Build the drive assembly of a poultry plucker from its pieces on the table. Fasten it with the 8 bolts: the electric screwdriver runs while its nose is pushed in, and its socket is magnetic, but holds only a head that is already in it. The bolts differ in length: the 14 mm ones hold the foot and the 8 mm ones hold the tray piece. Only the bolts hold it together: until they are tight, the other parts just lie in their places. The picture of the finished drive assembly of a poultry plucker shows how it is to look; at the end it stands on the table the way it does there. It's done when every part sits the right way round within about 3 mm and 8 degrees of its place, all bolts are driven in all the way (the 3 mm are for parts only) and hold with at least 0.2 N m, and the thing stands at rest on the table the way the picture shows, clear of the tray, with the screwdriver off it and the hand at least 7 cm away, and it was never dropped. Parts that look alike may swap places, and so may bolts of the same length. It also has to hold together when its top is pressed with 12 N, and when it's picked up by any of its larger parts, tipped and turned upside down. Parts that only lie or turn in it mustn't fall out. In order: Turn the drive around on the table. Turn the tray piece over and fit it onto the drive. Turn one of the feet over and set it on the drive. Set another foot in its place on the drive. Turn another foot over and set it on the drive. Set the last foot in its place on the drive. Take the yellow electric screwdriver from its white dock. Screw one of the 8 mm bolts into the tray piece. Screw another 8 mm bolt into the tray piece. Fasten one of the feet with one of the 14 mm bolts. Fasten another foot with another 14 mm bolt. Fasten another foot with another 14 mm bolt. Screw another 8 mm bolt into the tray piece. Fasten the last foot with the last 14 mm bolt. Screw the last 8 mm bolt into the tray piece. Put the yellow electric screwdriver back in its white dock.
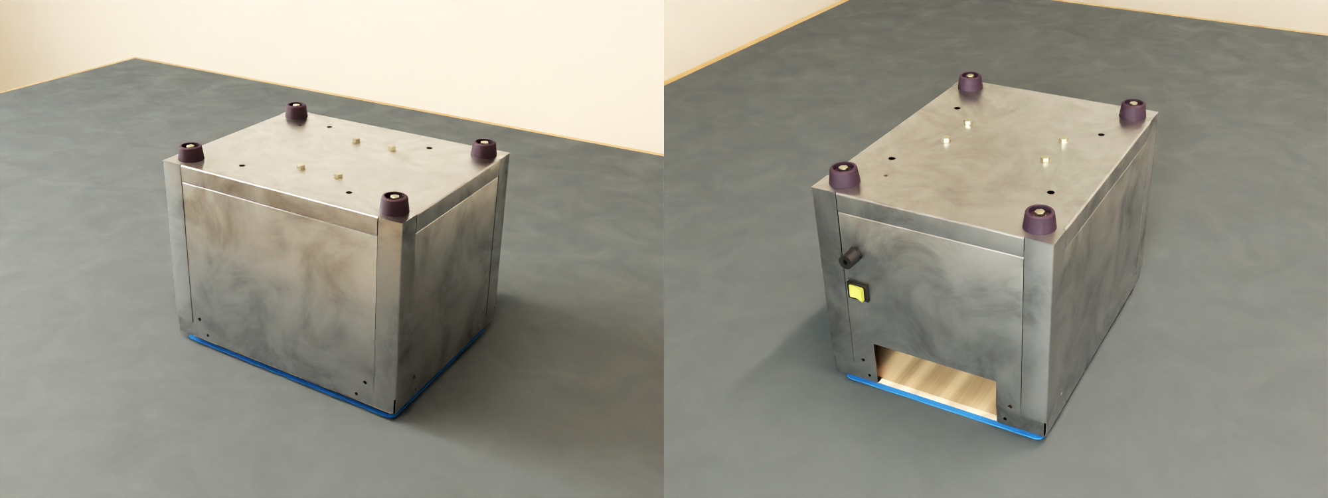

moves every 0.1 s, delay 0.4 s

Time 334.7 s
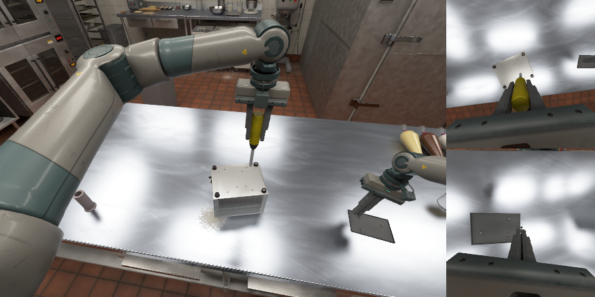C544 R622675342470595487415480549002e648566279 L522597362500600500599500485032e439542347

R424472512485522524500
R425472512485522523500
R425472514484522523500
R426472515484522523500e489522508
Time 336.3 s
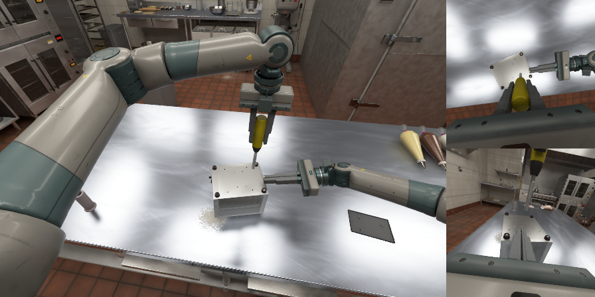C544 R532644359403520512512499599002e636591286 L525600361500600500599500485032e442543347

R497499499
hold
L498499499
hold
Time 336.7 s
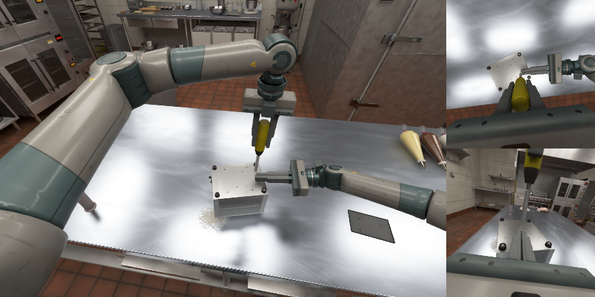C544 R527643360403517515515500599002e634593287 L527603361500600500599500485032e444545348

hold
hold
hold
hold
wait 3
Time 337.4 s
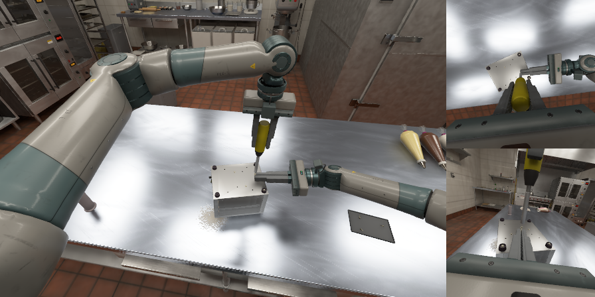C544 R527643360403517514515500599002e634593287 L527604361500600500599500485032e444545348

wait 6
L499499498
L499501498
L500503498500500499500
L500505498
L499505498
L499504498
L498502499500501500500
L499501500500507500500
R499498499 L499500500500514500500
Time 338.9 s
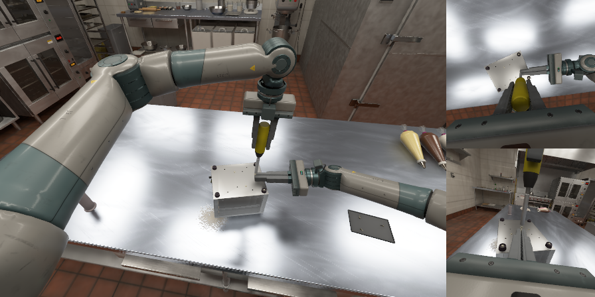C544 R527643360403517514515500599002e634593287 L527605360501600500599499485032e443547348

L498501500501519500500
L497500499501522500500
L497500498500523500500
L498499497500524500500
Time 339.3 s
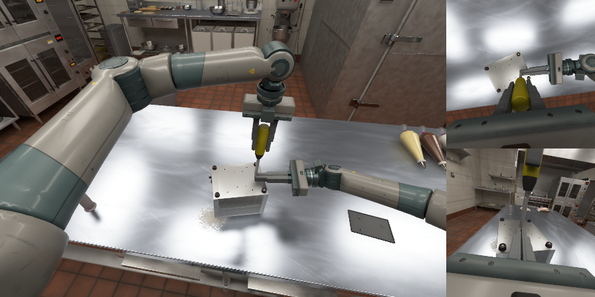C544 R527644360403518514515500599002e634593287 L527607361501600500598499482032e443547348

L499500497500524500500
L501500497500524500500
L501499498500523499500
L500499499499521499500
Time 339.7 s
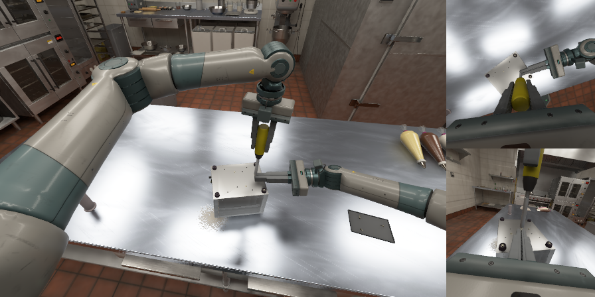C544 R527644360403518514515500599001e634593287 L527607361501600500591499459032e443548348

L499499500499510499500
L498499499499494499500
L498499499500475499500
L499499498500461499500
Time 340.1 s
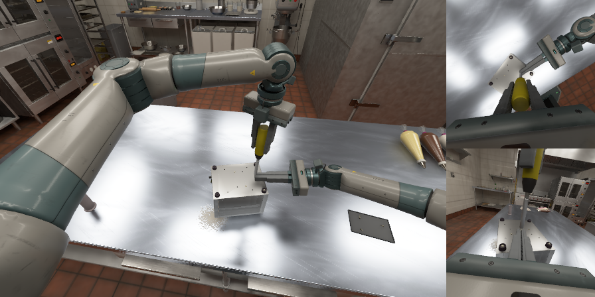C544 R527643360403518514515500599001e634593287 L527607360500600501577501436032e444548348

L499499498500453499500
L500499498500449500500
L500500498500448500500
L499500499500448499500
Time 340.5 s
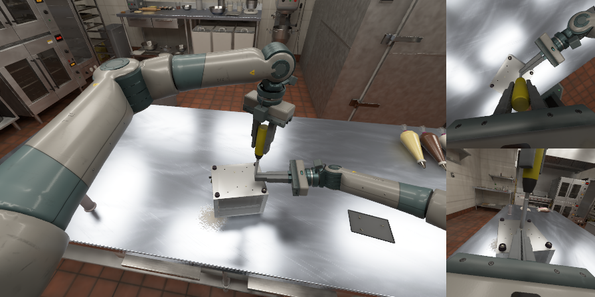C544 R527643360403518514515500599001e634593287 L527607361500600500582500443032e443548348

L499499499500448499500
L499499499500449499500
L499499499500462499500
L499499499500478499500
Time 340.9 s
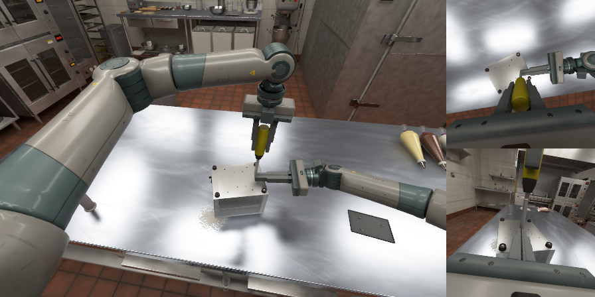C544 R527643360403518514514500599001e634593287 L527607360500600501600500496032e444547348

hold
hold
hold
hold
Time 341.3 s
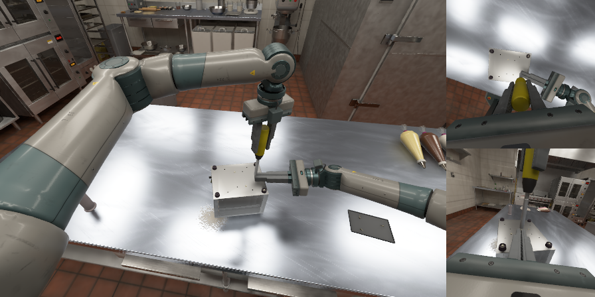C544 R527643360403518514515500599001e634593287 L527607360500600501589500545032e444547348

hold
L499499498500509500500
L499498498500521500500
L499498498500531500500
L499498499500536499500
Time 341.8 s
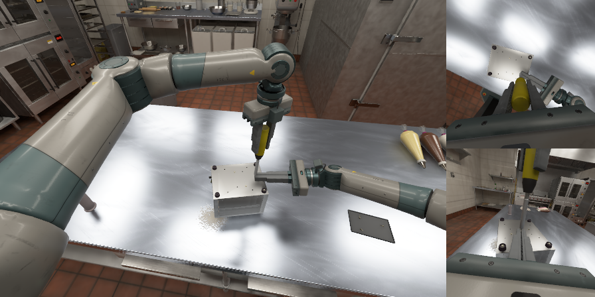C544 R527643360403518514515500599001e634593287 L527607360500600501587500549032e443547348

L499498499500538499500
L499498499500539499500
L499498498500530500500
L499498498500518500500
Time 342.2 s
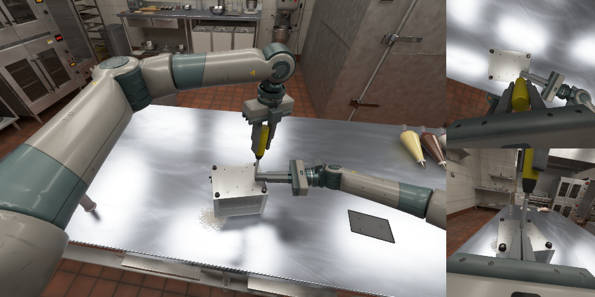C544 R527643360403518514515500599002e634593287 L527607360500600501596500528032e443547348

hold
hold
hold
hold
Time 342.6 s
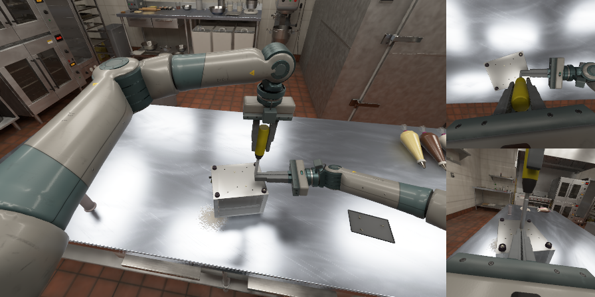C544 R527643360403518514515500599001e634593287 L527607360500600501599500490032e444548348

hold
R499500499500500500514
R499500499500500500507 L499498499499501499500
hold
hold
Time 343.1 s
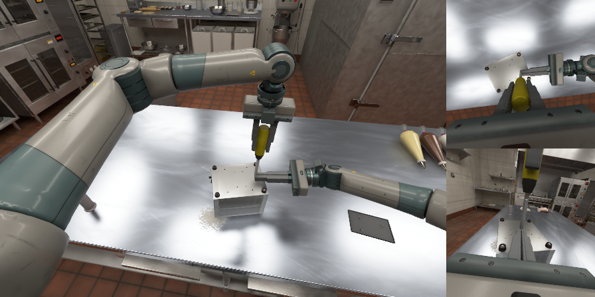C544 R527643360403517514515500599002e634593287 L527607360500600501599500486032e443548348

hold
hold
hold
hold
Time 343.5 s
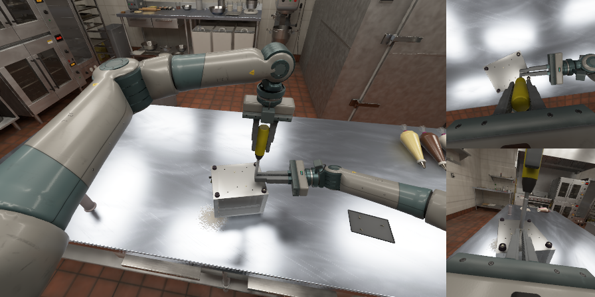C544 R527644360403517514515500599007e634593287 L527607360501600500599499485032e443548348

hold
L497498498
L496497498
L492497498
R498498499500500500505 L488496498
L479497495
R498498499500500500508 L471497492
L464498487
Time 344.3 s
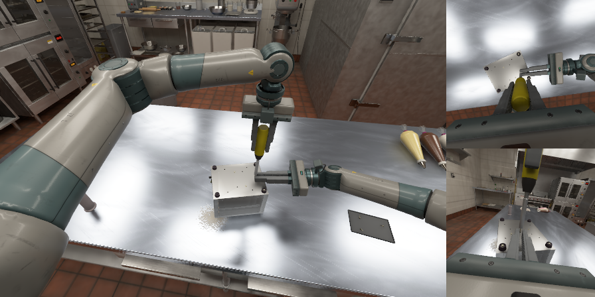C544 R527644360403517514515500599007e634593287 L527607360501600500599499485032e442548348

R499499499 L459499483
L456500479
L455501476
L455502475
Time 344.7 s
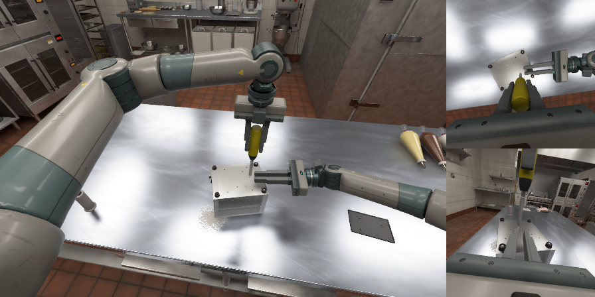C544 R527643360403517514515500599015e634593287 L519607358501600500599499485032e434548348

L456502475
L462503479
L469505483
L478506488
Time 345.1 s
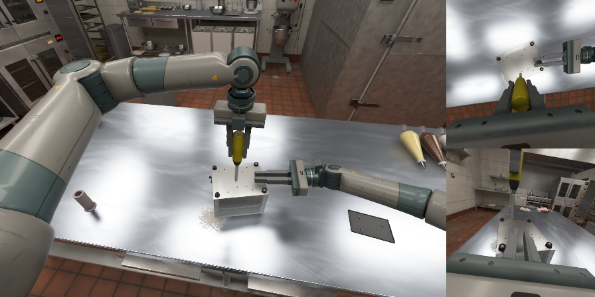C544 R527643361403517514515500599015e634593287 L505607352501600501599499485032e420549346

L485507492
L492505495
L496504497
L498502498
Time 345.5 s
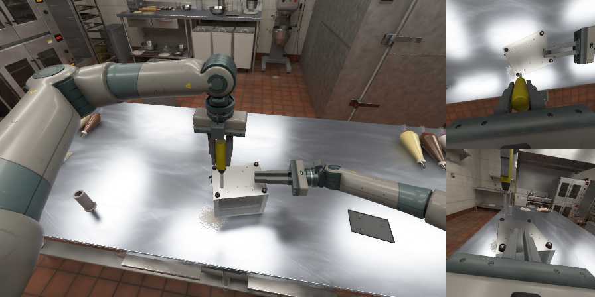C544 R527643361403517514515500599015e634593287 L495609346501600500599499485032e410551344

L499501498
L499500498
hold
hold
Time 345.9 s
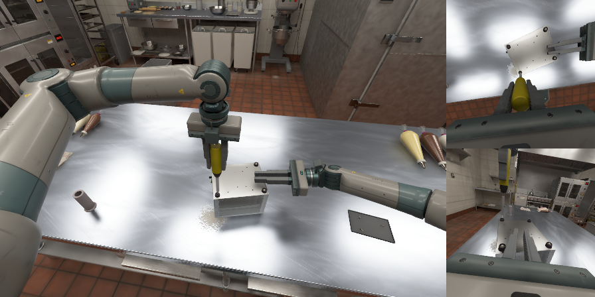C544 R527643361403517514515500599015e634593287 L493611345501600500599499485032e408552343

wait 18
L499499499
L498499500
L498500500
L498500500
L499501499
L499500498
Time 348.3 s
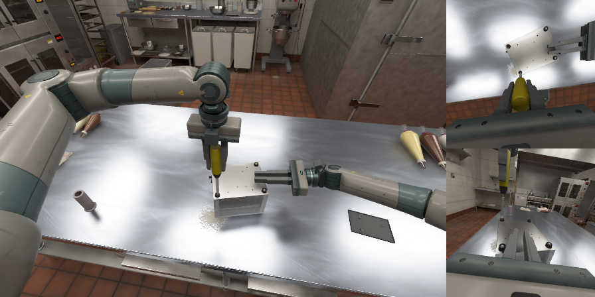C544 R527643361403517514515500599015e634593287 L493612345501600500599499485032e408552343

L499500498
L499500498
L499501499
L499502499
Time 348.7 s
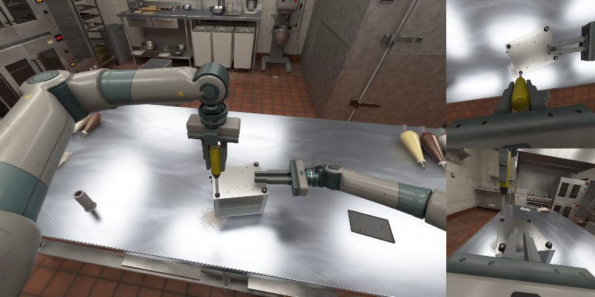C544 R527643361403517514515500599015e634593287 L492613345501600500599499485032e407553343

hold
L499501499
L499500498
L499501498
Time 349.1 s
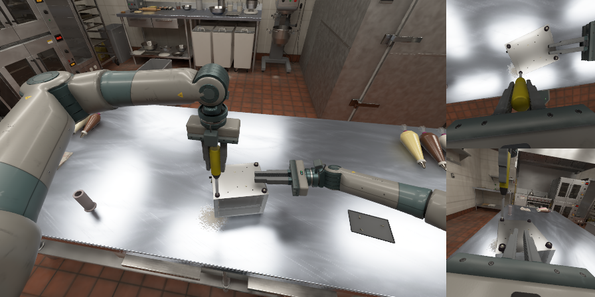C544 R527643361403517514515500599015e634593287 L492613345501600500599499485032e407553343

hold
L500501498
L500501498
L500501498
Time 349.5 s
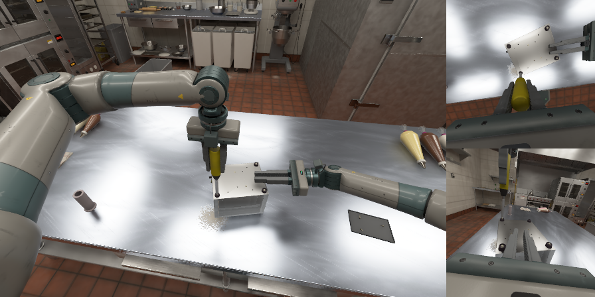C544 R527643361403517514515500599015e634593287 L492614345501600500599499485032e407554343

L499501498
L499498499
hold
hold
